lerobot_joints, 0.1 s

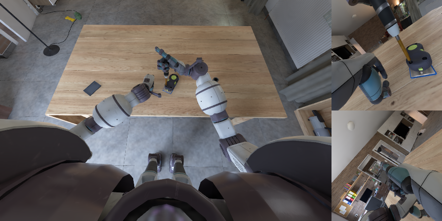R joints 24 17 -23 99 107 -63 15, 526 84 1028, -57 82 5, 82 57 1, 0, tips 86 116 98, 32 46 79, 7 44 72. L joints 21 38 -45 117 -10 -63 60, 574 132 796, 25 0 -97, -97 0 -25, 0, tips 24 -44 133, 27 -73 135, 9 -54 93. Torso joints 549. Base. Camera 110 3 1502, 36 2 -93, 6 -100 0
{"right_j1.pos": 24.4, "right_j2.pos": 16.8, "right_j3.pos": -23.0, "right_j4.pos": 98.9, "right_j5.pos": 106.9, "right_j6.pos": -62.8, "right_j7.pos": 15.4, "right_grip.pos": 0, "right_thumb_x.pos": 85.6, "right_thumb_y.pos": 116.3, "right_thumb_z.pos": 98.3, "right_index_x.pos": 31.5, "right_index_y.pos": 46.0, "right_index_z.pos": 78.6, "right_middle_x.pos": 6.8, "right_middle_y.pos": 44.0, "right_middle_z.pos": 72.1, "left_j1.pos": 21.1, "left_j2.pos": 37.8, "left_j3.pos": -45.1, "left_j4.pos": 116.7, "left_j5.pos": -9.8, "left_j6.pos": -63.5, "left_j7.pos": 60.1, "left_grip.pos": 0, "left_thumb_x.pos": 24.1, "left_thumb_y.pos": -43.8, "left_thumb_z.pos": 133.3, "left_index_x.pos": 27.1, "left_index_y.pos": -72.9, "left_index_z.pos": 135.4, "left_middle_x.pos": 8.6, "left_middle_y.pos": -54.3, "left_middle_z.pos": 92.8, "t1.pos": 549.2, "forward.pos": 0.0, "left.pos": 0.0, "turn_left.pos": 0.0}

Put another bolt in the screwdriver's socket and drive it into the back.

{"right_j1.pos": 24.4, "right_j2.pos": 16.7, "right_j3.pos": -23.0, "right_j4.pos": 98.4, "right_j5.pos": 106.7, "right_j6.pos": -63.0, "right_j7.pos": 14.7, "right_grip.pos": 0, "right_thumb_x.pos": 83.3, "right_thumb_y.pos": 118.0, "right_thumb_z.pos": 98.8, "right_index_x.pos": 31.5, "right_index_y.pos": 47.5, "right_index_z.pos": 75.2, "right_middle_x.pos": 7.1, "right_middle_y.pos": 48.1, "right_middle_z.pos": 69.2, "left_j1.pos": 21.0, "left_j2.pos": 37.8, "left_j3.pos": -45.1, "left_j4.pos": 116.7, "left_j5.pos": -9.8, "left_j6.pos": -63.5, "left_j7.pos": 60.1, "left_grip.pos": 0, "left_thumb_x.pos": 24.0, "left_thumb_y.pos": -43.7, "left_thumb_z.pos": 133.7, "left_index_x.pos": 26.9, "left_index_y.pos": -73.0, "left_index_z.pos": 135.7, "left_middle_x.pos": 8.6, "left_middle_y.pos": -54.3, "left_middle_z.pos": 93.2, "t1.pos": 549.3, "forward.pos": 0.0, "left.pos": 0.0, "turn_left.pos": 0.0}
